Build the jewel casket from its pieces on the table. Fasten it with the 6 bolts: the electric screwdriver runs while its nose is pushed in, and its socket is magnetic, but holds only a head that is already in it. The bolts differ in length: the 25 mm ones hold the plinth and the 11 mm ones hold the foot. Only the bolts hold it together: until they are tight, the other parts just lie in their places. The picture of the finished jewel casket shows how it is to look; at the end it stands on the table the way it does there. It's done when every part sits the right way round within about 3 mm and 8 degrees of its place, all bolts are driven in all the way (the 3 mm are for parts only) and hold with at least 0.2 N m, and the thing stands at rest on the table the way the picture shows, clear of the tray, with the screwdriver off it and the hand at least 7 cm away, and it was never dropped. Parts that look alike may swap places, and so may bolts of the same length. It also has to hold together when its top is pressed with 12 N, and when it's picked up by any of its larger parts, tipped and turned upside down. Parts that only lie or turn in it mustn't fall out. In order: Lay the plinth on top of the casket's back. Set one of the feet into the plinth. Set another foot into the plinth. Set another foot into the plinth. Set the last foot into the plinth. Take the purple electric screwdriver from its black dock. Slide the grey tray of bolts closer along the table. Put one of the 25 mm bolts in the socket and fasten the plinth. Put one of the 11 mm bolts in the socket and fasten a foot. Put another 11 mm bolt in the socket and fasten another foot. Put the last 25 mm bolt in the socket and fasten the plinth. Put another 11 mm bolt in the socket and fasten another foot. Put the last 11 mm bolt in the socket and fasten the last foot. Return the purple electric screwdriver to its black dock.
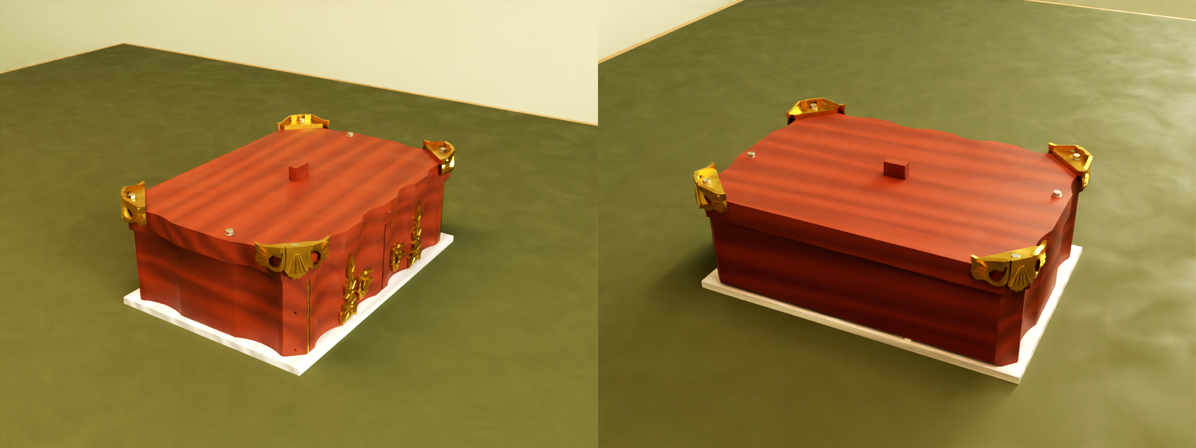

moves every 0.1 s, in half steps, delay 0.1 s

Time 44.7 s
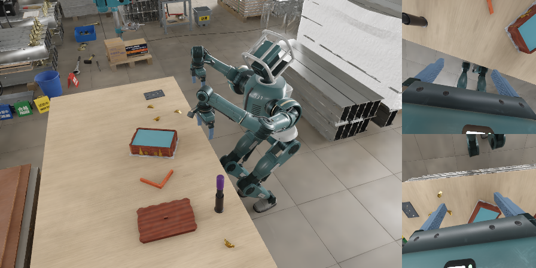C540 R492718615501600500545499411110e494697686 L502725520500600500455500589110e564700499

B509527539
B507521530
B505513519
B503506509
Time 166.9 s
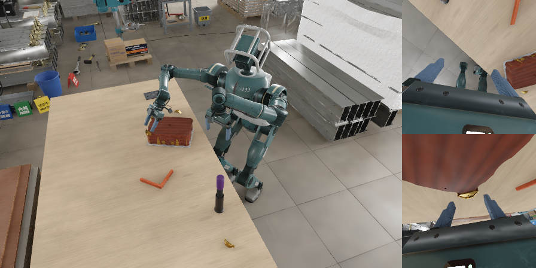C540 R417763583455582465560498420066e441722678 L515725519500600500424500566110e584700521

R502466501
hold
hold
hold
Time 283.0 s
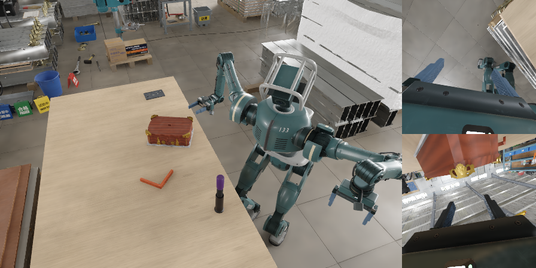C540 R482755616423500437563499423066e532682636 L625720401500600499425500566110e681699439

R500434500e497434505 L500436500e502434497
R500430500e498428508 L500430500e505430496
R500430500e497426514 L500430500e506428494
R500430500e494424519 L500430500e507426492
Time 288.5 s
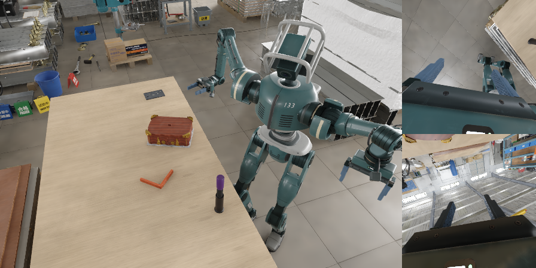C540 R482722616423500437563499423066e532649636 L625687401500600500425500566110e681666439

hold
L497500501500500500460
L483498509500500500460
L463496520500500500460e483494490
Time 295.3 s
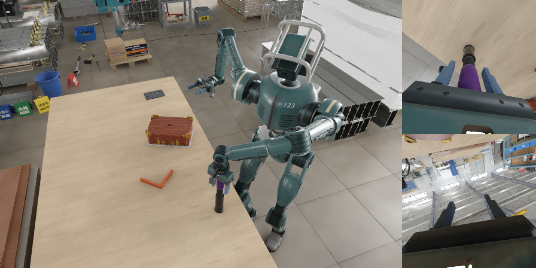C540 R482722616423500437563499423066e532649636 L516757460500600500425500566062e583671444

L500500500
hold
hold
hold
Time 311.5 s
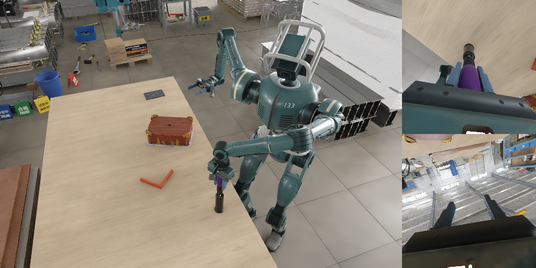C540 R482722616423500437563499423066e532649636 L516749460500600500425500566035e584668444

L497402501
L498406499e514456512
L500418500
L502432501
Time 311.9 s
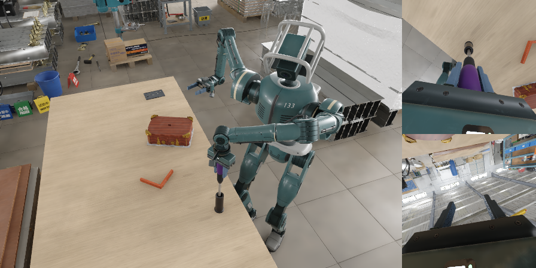C540 R482722616423500437563499423066e532649636 L516729460500600500425500566035e588659445

L501446498
L500466500
L500484500
hold
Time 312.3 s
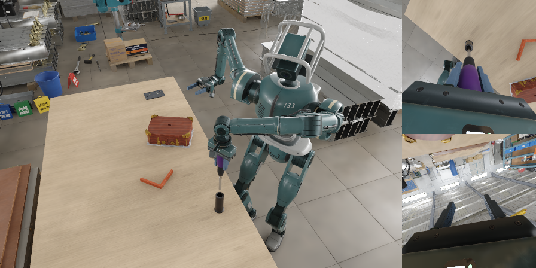C540 R482722616423500437563499423066e532649635 L516720460500600500425500566035e590654447

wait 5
B500499499
B498495495
B494488487
B490480478
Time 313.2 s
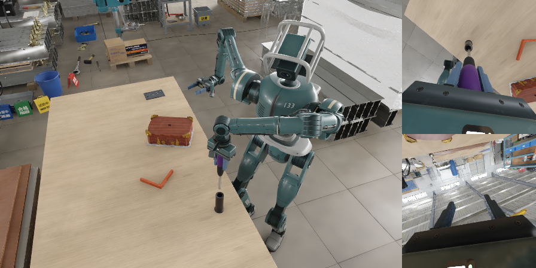C540 R482722617422501437563499422066e532649636 L515720460500600500425500566035e589654447

B487474470
B485470465
B484468463
B484469465
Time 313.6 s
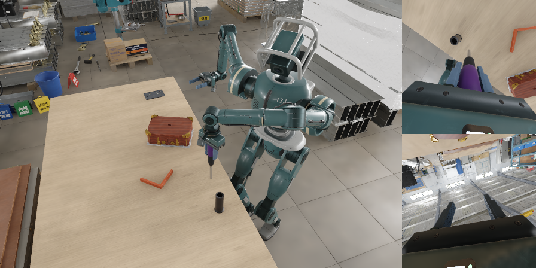C540 R484722637417501444556499417066e536649652 L504720479500600500431500572035e577654459

B486472469
B489477474
B493484482
B496492491
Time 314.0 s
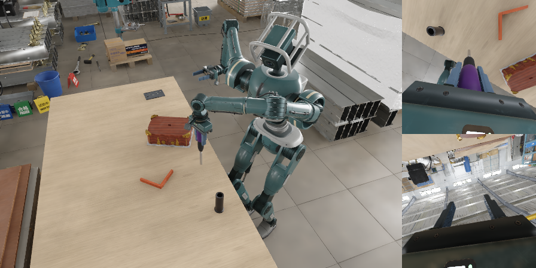C540 R488722660413500451548499413066e541649671 L494720501500600500438500578035e564654475

B498496495
B498493491
B497485483
B494476476
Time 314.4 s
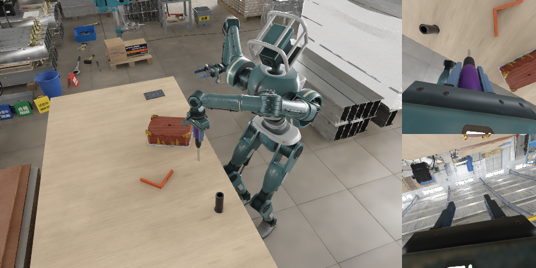C540 R490722666411500454546500411066e543649675 L491720506500600500440500580035e561654479

B492470470
B491468467
B491468466
B492469467
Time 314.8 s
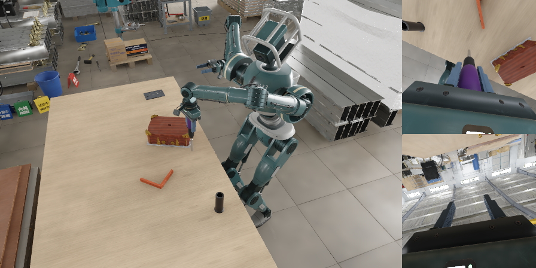C540 R494722685408501461539499408066e548649690 L482720526500600500447500585035e549654492

B493472470
B494477476
B496484483
B498492491
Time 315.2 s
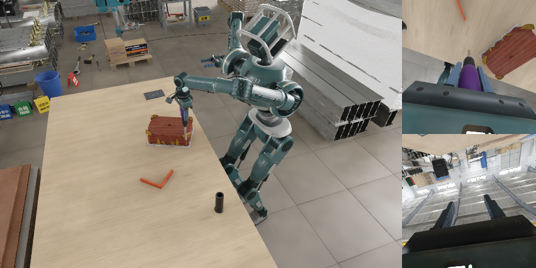C540 R500722706405501470530499405066e554649705 L473720548500600500454500589035e537654509

B499496495
B500493493
B499485485
B499477477
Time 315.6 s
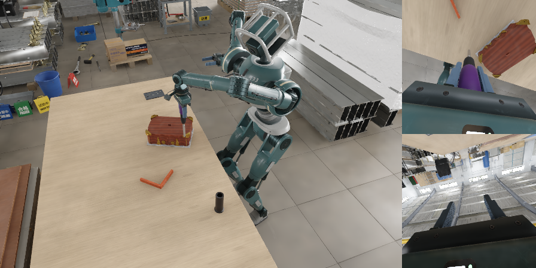C540 R502722710404500472528500404066e556649709 L472720553500600500456500590035e534654513

B498472471
B498468468
B498467467
B498467467
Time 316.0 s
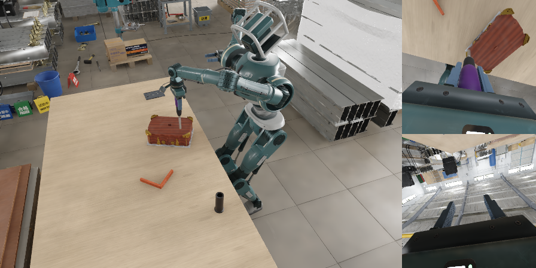C540 R507722727402501480520499402066e560649721 L464720573500600500464500593035e524654527

B498471470
B498475475
B499482481
B499489488
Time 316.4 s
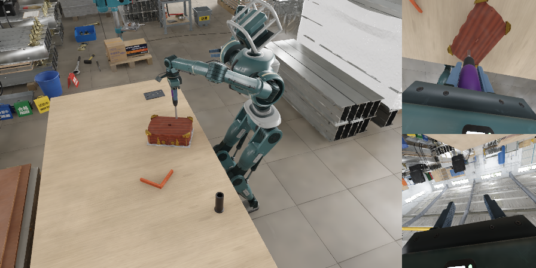C540 R514722745401501488512499401066e567649735 L458720596500600500472500596035e513654545

B500495494
B501494494
B502488488
B503480480
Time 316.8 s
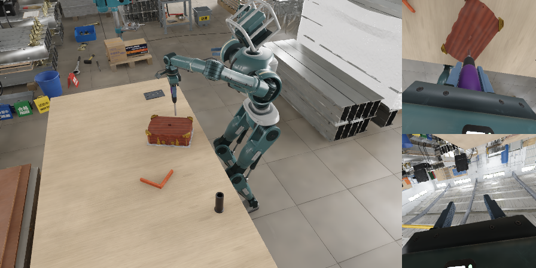C540 R517722750400500491509499400066e569649738 L457720602500600500475500597035e510654550

B504474473
B504469469
B504467466
B504467466
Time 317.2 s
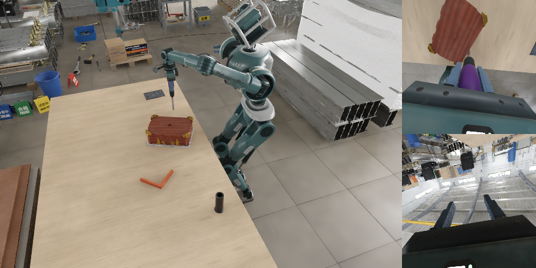C540 R522722764400501499501499400066e574649748 L452720620500600500482500598035e501654564

B504470469
B504473473
B503480479
B502487486
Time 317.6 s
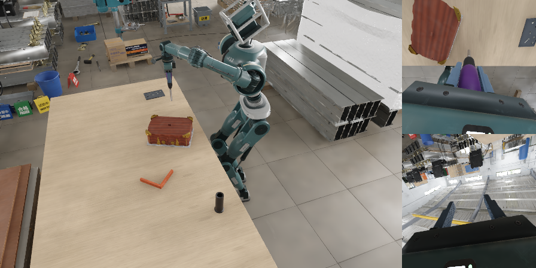C540 R530722781400501508492499400066e580649760 L447720645500600500491500600035e491654584

hold
hold
hold
hold
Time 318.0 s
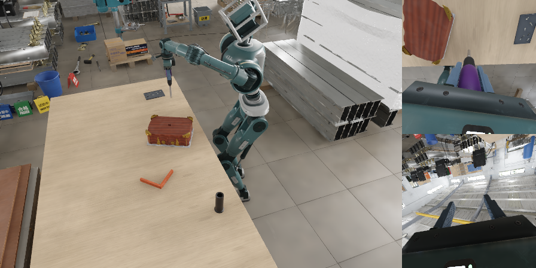C540 R533722785401501510490499401066e582649763 L446720651500600500494500600035e489654589

L501498503
hold
hold
hold
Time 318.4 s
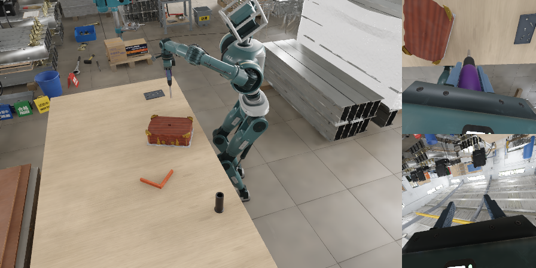C540 R533722784401500510490499401066e582649763 L446720650500600500494500600035e489654589

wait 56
R499500497500498500460
R488498484505488498460e477496508
R476496466511474497460e457492515
R464496445515458497460
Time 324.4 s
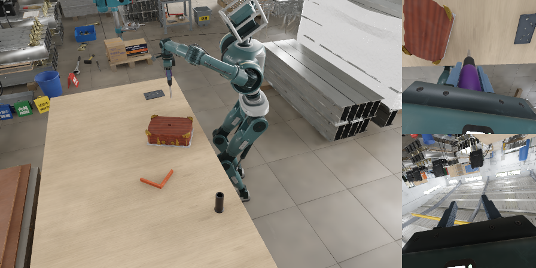C540 R531722782400501504496502400052e581648763 L446720651500600500494500600035e489654589

R460496429519448499463
R463500419524442502500
R466502414528438507500
R473506418530438512500
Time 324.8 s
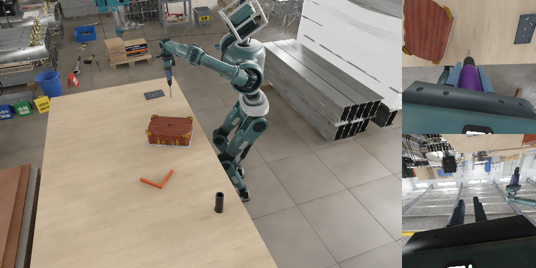C540 R523721767406503466534517407016e574647766 L446720651500600500494500600035e489654589

R479508424529440514500
R483510428529442519500
R486510432529444521500
R489510439529444526500
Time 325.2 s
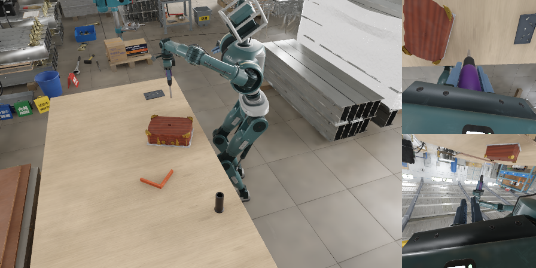C540 R518723751429505430565541436011e570649768 L446720651500600500494500600035e489654589

R492512445528444527500
R493514452526446531500
R492516457527446534500
R489518462526448535500
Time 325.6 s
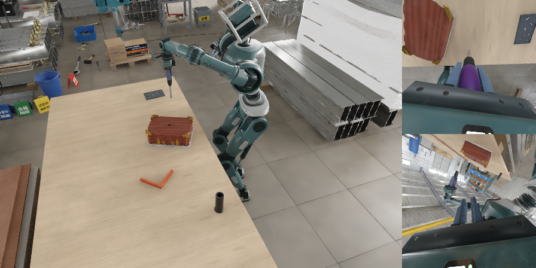C540 R516726739460510409572565476011e568653771 L446720651500600500494500600035e489654589

R488520468525448537500
R486522476522450538500
R481524480523450541500
R477524484521450540500
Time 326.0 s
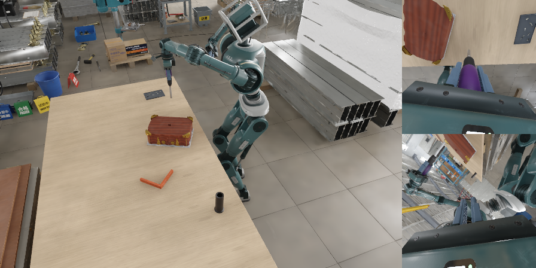C540 R513730733493521403552584514011e564659775 L446720651500600500494500600035e489654589

R472524489520450541500
R467526493519450543500
R463528497519452543500
R456530500517452542500
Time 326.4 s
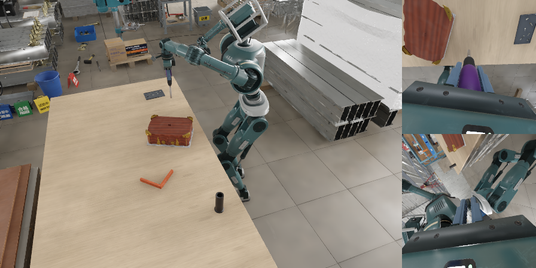C540 R507736731520538410514590541011e557669780 L446720651500600500494500600035e489654589

R448534503517450542500
R441536503517450544500
R433536505517450544500
R428538505517450544500
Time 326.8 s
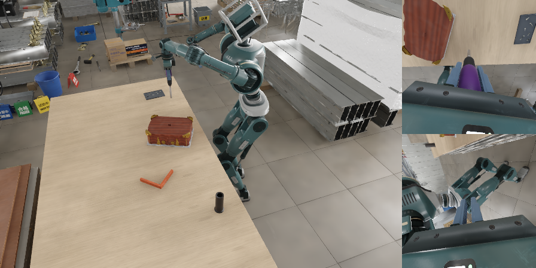C540 R495743731535557426469582548011e547683783 L446720651500600500494500600035e489654589

R421542506515450543500
R414544506516450541500e421574478
R407546505517448542500
R402546502517448542500
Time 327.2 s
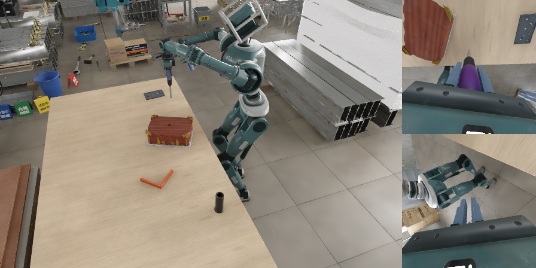C540 R478752733538576447430561538011e532701780 L446720651500600500494500600035e489655589

R401548501516450541500
R400550498517452539500
R401554497518452538500
R403556493517454535500
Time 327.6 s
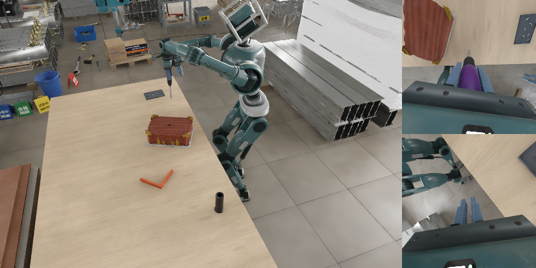C540 R456762733528591470407533513011e515711772 L446720651500600500494500600035e489655589

R405558492516456532500
R409560490517460530500
R413562487517462530500
R425560487515466527500
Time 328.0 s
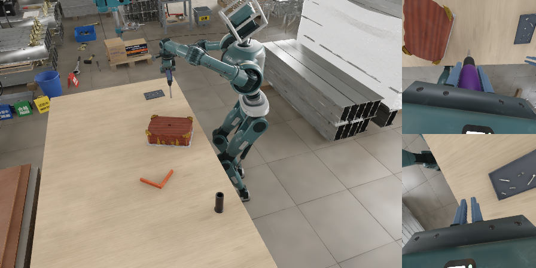C540 R436774731513598488402512485011e502716761 L446720651500600500494500600035e489655589

R437556490513472521500
R451546493509478517500
R465536496506484513500
R482520499505492507500
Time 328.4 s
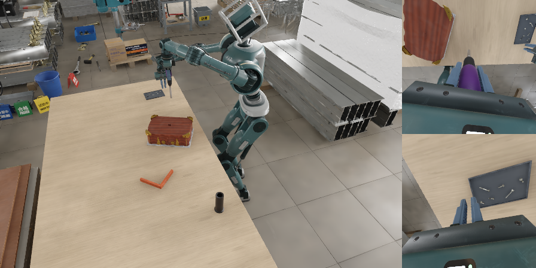C540 R424784729501600497406500467011e495720752 L446720651500600500494500600035e489655589

R496508500
hold
hold
hold
hold
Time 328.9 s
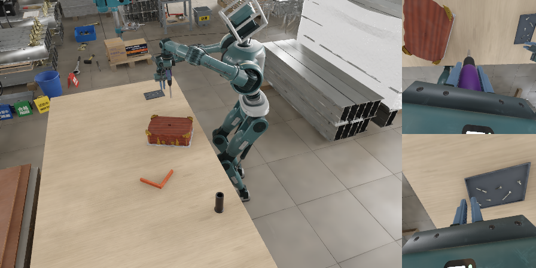C540 R422786728499600499406499465011e494720750 L446720651500600500494500600035e489655589

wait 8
R500500500
R500506500
R499510502
R499512502500498500500
R498512499
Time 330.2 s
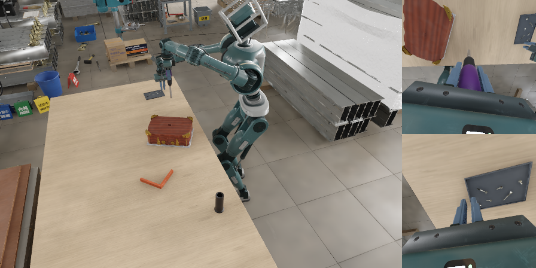C540 R422787729499600499406499465011e494721750 L446720651500600500494500600035e489655589

R498512499
R500512500500498500500
R499512502
R499512502
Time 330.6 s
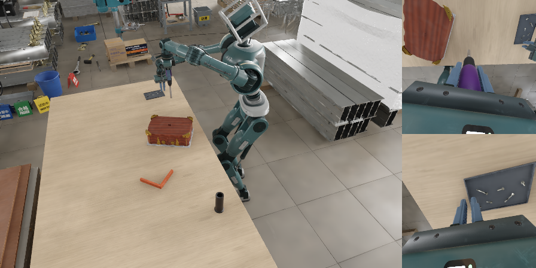C540 R422790729499600499407499464011e494721749 L446720651500600500494500600035e489655589

R500510500
R500512500
R500512500
R500512500
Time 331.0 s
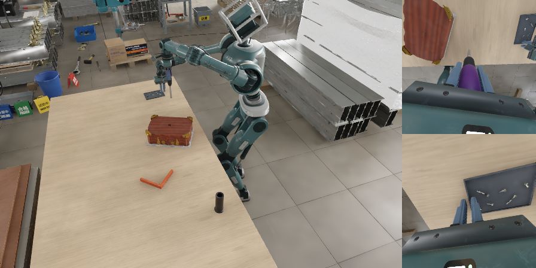C540 R422792729499600499407499464011e494722748 L446720651500600500494500600035e489655589

R500510500
R500512500
R500510500
R500500500
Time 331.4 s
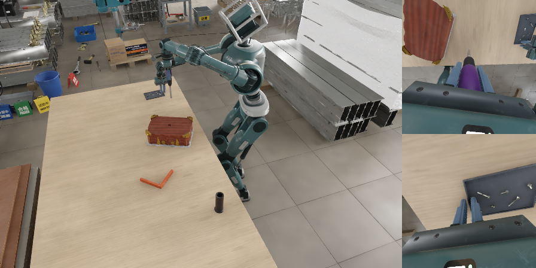C540 R422794729499600499407499463010e493723747 L446720651500600500494500600035e489655589

hold
hold
hold
hold
hold
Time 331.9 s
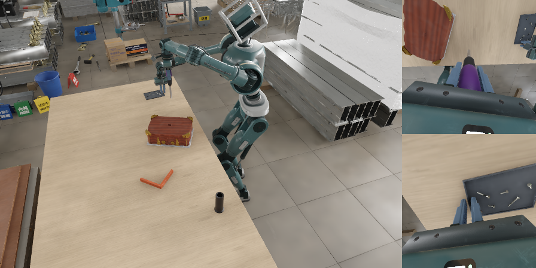C540 R422794729499600499407499463011e493723747 L446720651500600500494500600035e489655589

R500500500500500500489
hold
hold
R500500500
hold
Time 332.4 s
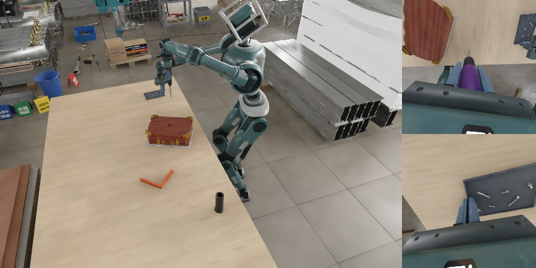C540 R422794729499600499407499464003e493723747 L446720651500600500494500600035e489655589

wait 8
R503500499
R511500501
R518500505
R527500509
R534500513
